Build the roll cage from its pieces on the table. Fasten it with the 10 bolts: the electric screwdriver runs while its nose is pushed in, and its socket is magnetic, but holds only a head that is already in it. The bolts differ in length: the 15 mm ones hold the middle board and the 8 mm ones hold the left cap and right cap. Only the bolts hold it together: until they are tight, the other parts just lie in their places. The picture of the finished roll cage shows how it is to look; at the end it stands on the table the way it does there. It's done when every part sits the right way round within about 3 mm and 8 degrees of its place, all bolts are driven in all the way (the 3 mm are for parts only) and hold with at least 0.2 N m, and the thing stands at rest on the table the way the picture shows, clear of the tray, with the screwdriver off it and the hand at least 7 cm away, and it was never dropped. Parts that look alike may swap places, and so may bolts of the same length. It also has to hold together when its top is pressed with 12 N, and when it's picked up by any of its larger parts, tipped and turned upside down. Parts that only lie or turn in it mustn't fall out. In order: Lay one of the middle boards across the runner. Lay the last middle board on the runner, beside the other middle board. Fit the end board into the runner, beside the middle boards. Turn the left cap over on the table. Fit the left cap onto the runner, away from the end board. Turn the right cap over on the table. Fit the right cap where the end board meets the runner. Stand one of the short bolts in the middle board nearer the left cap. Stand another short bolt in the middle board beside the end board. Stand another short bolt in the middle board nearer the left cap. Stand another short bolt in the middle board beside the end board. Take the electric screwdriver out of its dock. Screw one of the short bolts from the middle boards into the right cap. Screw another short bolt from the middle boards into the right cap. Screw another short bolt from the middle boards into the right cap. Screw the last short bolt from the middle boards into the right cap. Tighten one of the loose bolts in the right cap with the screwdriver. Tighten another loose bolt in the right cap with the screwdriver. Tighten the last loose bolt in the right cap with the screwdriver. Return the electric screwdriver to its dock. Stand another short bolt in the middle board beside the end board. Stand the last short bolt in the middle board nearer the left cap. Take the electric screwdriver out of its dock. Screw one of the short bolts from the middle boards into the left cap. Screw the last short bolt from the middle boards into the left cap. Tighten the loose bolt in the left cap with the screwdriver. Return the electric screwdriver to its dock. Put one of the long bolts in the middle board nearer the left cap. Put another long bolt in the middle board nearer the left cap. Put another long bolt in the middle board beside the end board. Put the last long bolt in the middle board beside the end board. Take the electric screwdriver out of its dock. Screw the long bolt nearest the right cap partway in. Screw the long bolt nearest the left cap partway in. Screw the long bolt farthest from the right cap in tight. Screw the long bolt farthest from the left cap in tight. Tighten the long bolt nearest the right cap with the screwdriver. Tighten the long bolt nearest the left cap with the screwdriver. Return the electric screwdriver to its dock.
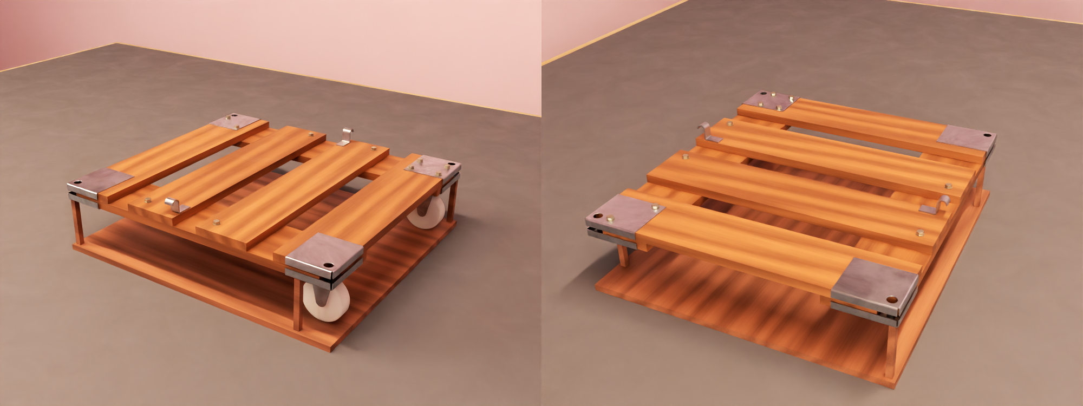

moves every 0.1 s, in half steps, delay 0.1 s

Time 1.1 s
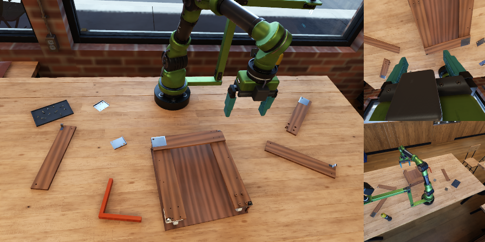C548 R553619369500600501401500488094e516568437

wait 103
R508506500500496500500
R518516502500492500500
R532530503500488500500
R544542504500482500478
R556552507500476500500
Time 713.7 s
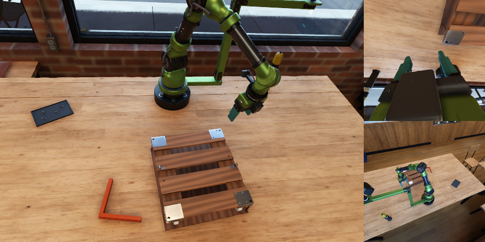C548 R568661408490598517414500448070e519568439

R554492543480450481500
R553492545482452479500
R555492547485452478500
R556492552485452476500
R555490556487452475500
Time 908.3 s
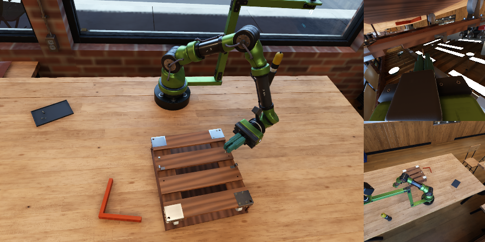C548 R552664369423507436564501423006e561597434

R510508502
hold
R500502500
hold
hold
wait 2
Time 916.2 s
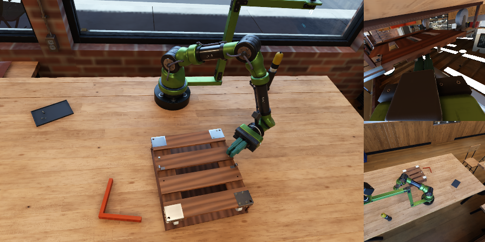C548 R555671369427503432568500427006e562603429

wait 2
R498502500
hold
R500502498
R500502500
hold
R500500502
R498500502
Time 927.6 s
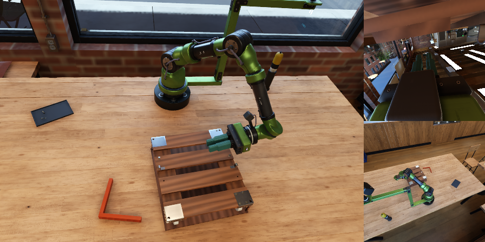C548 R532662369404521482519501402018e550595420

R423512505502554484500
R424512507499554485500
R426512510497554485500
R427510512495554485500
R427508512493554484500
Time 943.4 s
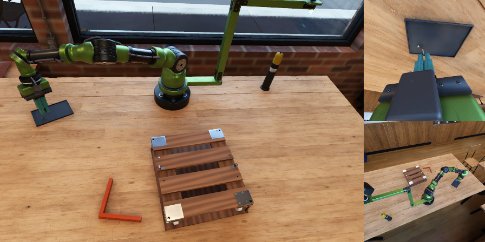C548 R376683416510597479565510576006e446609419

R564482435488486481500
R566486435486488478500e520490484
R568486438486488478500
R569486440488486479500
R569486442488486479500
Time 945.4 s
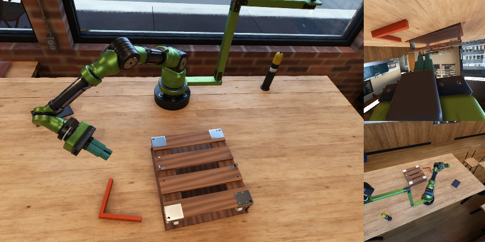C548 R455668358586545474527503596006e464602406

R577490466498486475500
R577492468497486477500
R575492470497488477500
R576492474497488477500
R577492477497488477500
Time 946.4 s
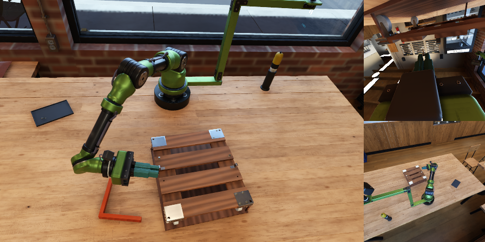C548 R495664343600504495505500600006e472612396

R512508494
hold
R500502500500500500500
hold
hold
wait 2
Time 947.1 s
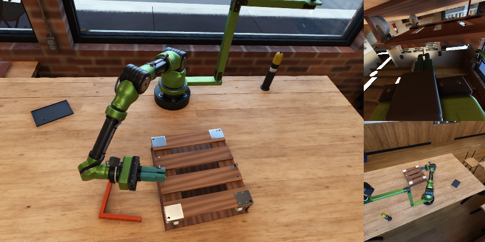C548 R499666342600500497503500600006e473615394

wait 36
R500504500
R500506500
R500508500
R500506500
R500506500
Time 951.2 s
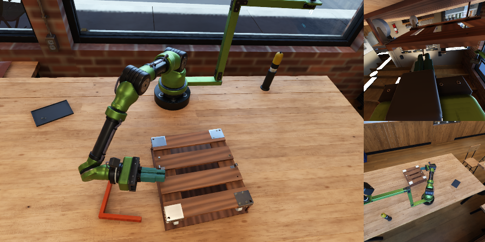C548 R499667342600500497503500600006e473616394

R500506500
R500506500
R500506500
R500506500
R500506500
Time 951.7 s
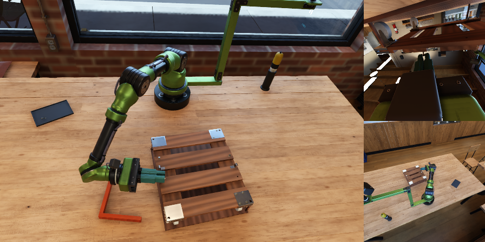C548 R499669342600500497503500600006e472617394

hold
hold
hold
hold
hold
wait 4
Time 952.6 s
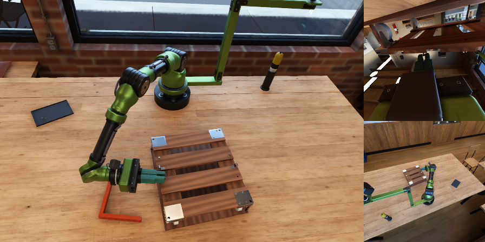C548 R499669342600500497503500600006e472618394

R500504500
R500506500
R498508500
R498506500
R500506500
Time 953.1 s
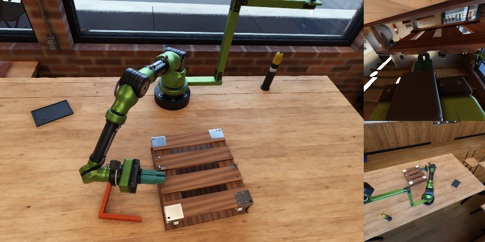C548 R499670342600500497503500600006e472619393

R502506500
hold
hold
hold
hold
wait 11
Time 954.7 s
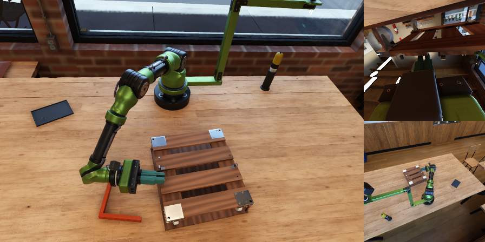C548 R499671342600500497503500600006e472619393

R502502500
hold
R500500500
hold
R498500500
R500500498
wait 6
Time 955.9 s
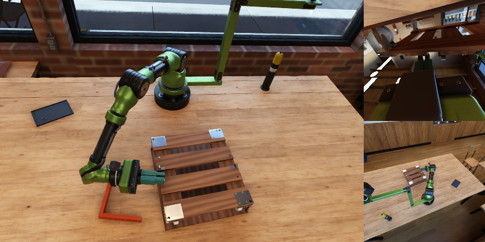C548 R499671342600500497503500600006e472619393

hold
hold
hold
hold
hold
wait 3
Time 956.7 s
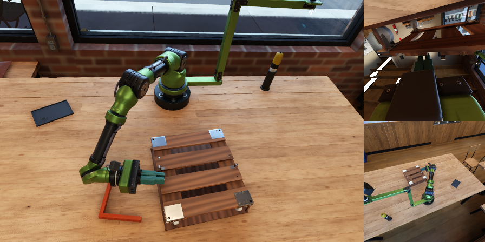C548 R499671342600500497503500600006e472619393

hold
hold
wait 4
R500500498500500500515
R500500498500500500508
hold
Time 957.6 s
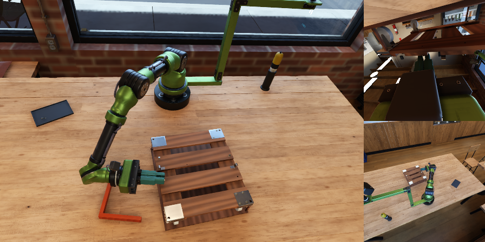C548 R499671342600500497503500600006e472619393

hold
hold
hold
hold
hold
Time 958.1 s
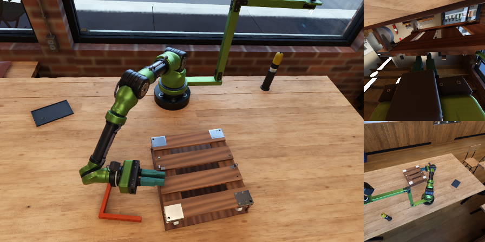C548 R499671342600500497503500600014e472619393

hold
hold
hold
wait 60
R498492500500502502500
R494482501500504502500
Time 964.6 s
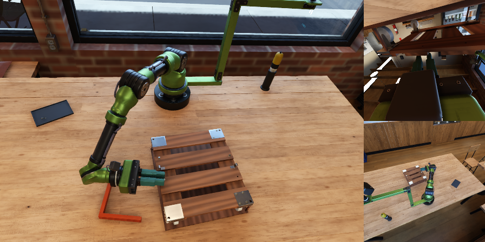C548 R499671342600500497503500600014e472619393

R480474497501512506500
R461472493501522513500
R441484491502532517500
R425498489504540519514
R414508491507544522500
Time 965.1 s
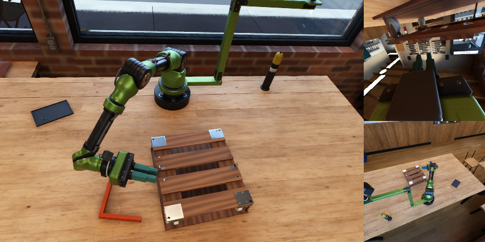C548 R491666341598509481519500598014e474610396

R409512496509548525500e519474504
R404516499511548523500
R403516502514548522500
R402518508516548520500
R403516513518550521500
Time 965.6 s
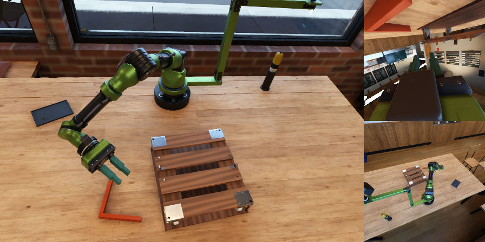C548 R466669340577531444559500581028e477604398

R404516517518550519500e527498492
R404518523521548517500
R405518528522548513500
R407514532522548511500
R407516540524550510500e520516486
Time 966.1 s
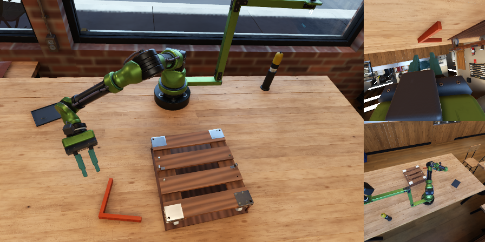C548 R439674345539553425589500547028e483603396

R408518545527550508500
R411518549525548506500
R412514552526548504500
R413516558527550500500e500534484
R416516561527550498500
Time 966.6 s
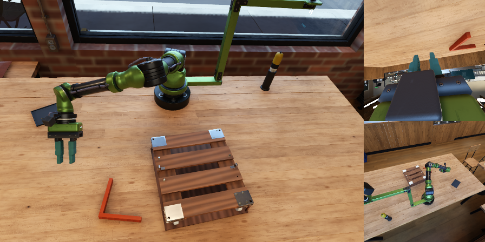C548 R414678358502572431600500503028e486608393

R420514564526548496500
R421510568526548494500
R424510573525548491500e468540497
R429512578523550491500
R432514581521550488500
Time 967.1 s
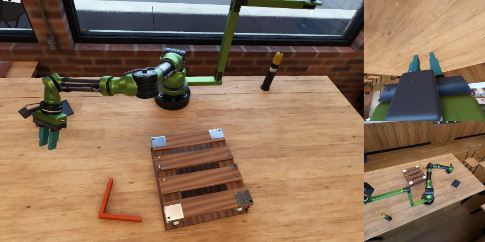C548 R392681376480587455591500458028e480618391

R434512583522548485500
R437512586521548482500e433534522
R441510587519550482500
R448512584514548483500
R455514582512544482500
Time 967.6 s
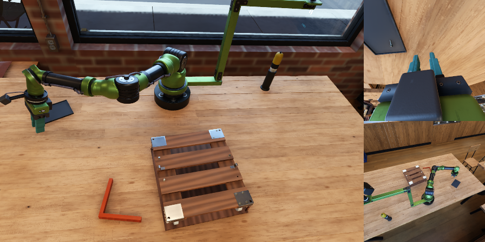C548 R375684398480596483563500422028e464627396

R466520570510536484500
R475522554507528487500
R487518532504516493500
R493512515501508496500
hold
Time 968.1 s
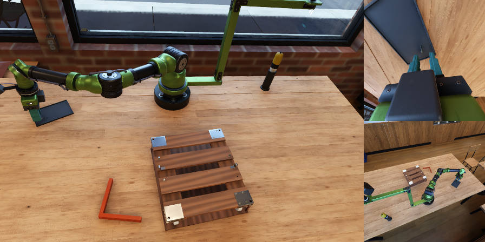C548 R366689415490599496537500407028e449631406

hold
hold
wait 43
R500500500500500500492
R500504500
R500510500
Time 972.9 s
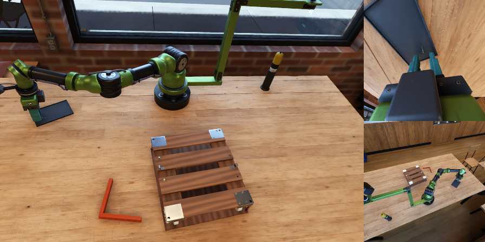C548 R366690415490599496535500407028e449632406

R502512500
R502510500
R500508500e503512497
R500508500
hold
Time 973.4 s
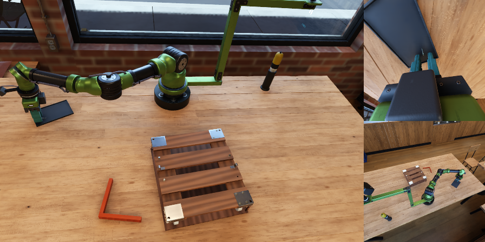C548 R366692416490599496535500406020e449634406

R500502500
R500500500500500500480
hold
hold
hold
hold
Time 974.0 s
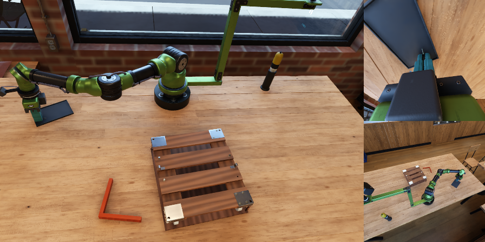C548 R366693415490599496535500406006e449634406

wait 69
R502492498500498500500
R505476495500494502500
R512456482500484502500
R521438470499472504500
R533430464499460504500
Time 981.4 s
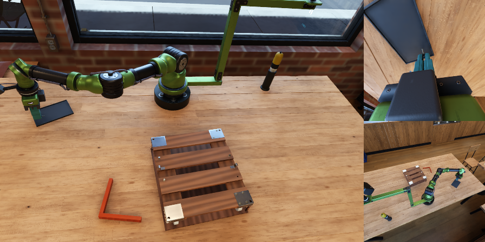C548 R368686413489599495543500410006e451631404

R540430458497452503500
R547440455497448503500e545448484
R551456454498444502500
R554474453498444502500
R554486453498444500500
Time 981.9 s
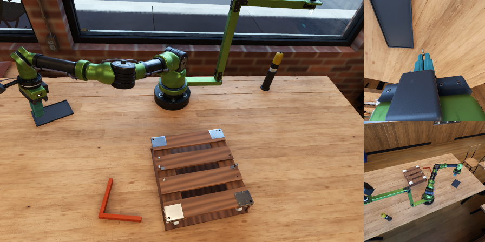C548 R380671401490599487580500440006e462616400

R555494455498444500500
R557494456498444500500
R558494460500444498500
R560494462502444498500e537474498
R562496463502444498500
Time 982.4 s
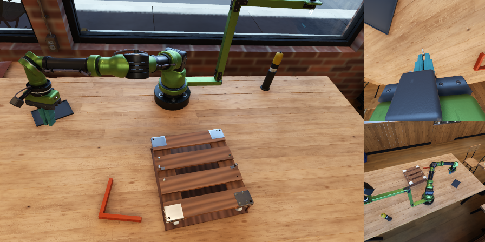C548 R396669389498598482599500488006e474606398

R562498463502444498500
R563498467502444500500
R564498472502444500500
R564498473504444501500
R562498473504444501500e538480505
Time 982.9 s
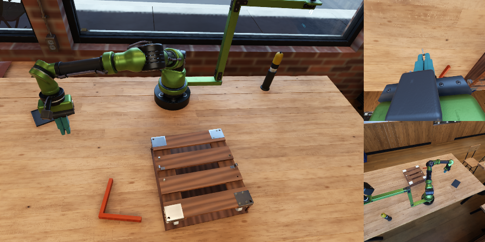C548 R413668380506599486591500540006e485598399

R564496473504444501500
R563496475504444501500
R561496477502444500500
R560496479502444502500
R560494481502444502500
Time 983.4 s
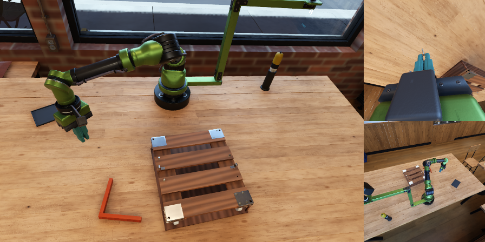C548 R430667374510599493558500581006e495592401

R559496483502444502500
R557496484502446502500e533482516
R556496486502446502500
R558498489502444502500
R558496489500444502500
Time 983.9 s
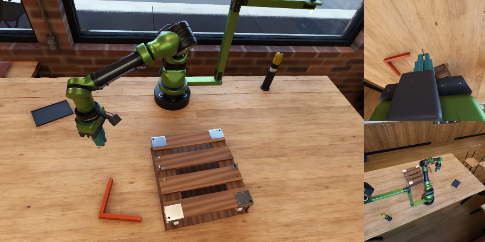C548 R446666370509600499509500600006e505586406

R556496488500444500500
R554496488500444500500
R552496487502444500500
R552496489502444498500
R550494489501444496500e513490513
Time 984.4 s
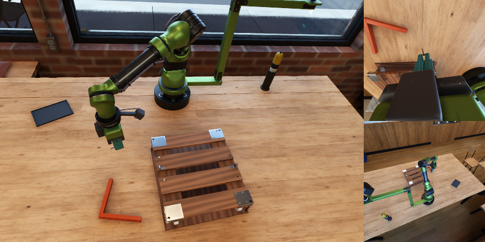C548 R461665366508600504457500590006e510580413

R547494490501446496500
R548494488503446497500
R548494488505444497500
R545496490505444497500
R545496490505444495500
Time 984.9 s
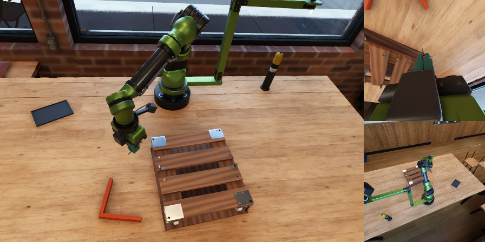C548 R474663364507599510417500556006e513578416

R545496492507446495500
R543494491511446496500
R546494488513446499500
R546494488513446499500
R546494488515446499500
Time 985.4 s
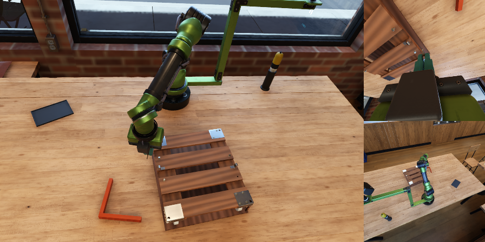C548 R486662361502598521400500508006e514578416

R544492486515446499500
R547492484516446504500
R549492484517448506500e533524483
R549492483519448508500
R549492483520448511500
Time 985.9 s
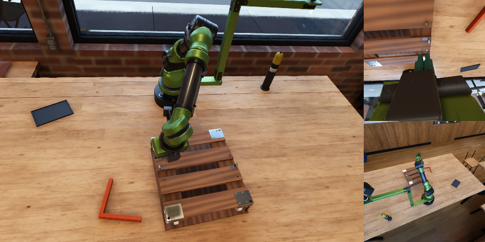C548 R499660357485593533409501459006e520583412

R551492483520448513500
R553492485519450515500
R553492485518452519500
R553492485516452520500
R555492486515452524500
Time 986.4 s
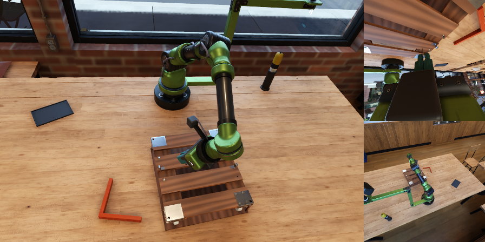C548 R513657353456583535438501421006e530591408

R555492486515452526500
R556490486512452527500
R560488487510454529500
R562488490509456533500
R561490491507456534500
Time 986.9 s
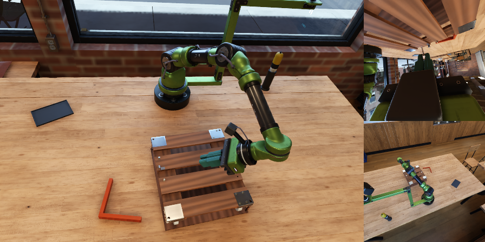C548 R528655349425564517478501402006e544600410

R561492493502456535500
R563492494500456537500
R563498496495458538500
R562510500493458537500
R561524504492460537500
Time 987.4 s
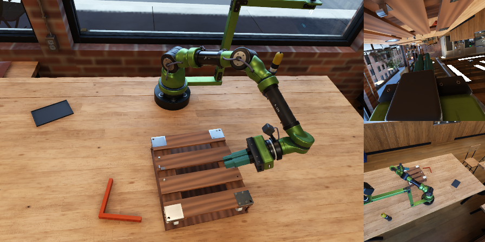C548 R545653348407534482519500402006e559608420

R558538505488464534500e536538529
R550544505489470528500e524538514
R538544505491476523500e517534506
R522536503493484515500
R512524503e503516495
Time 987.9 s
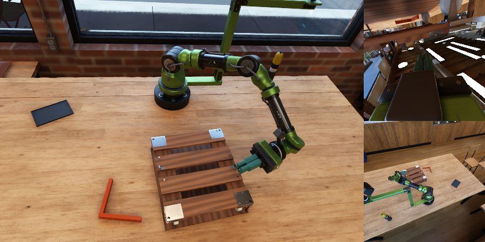C548 R558663349411505454546501411006e568617426

R504512501500498502500
hold
hold
hold
hold
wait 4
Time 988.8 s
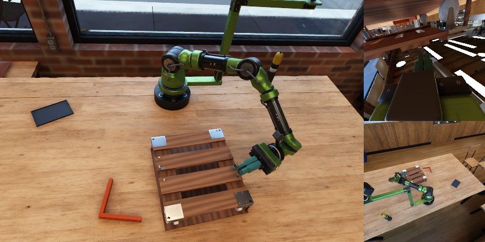C548 R559666349412503453547501412006e568620426

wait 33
R500502500
R502506500
R502508500
R500508498
R500508498
R500508500
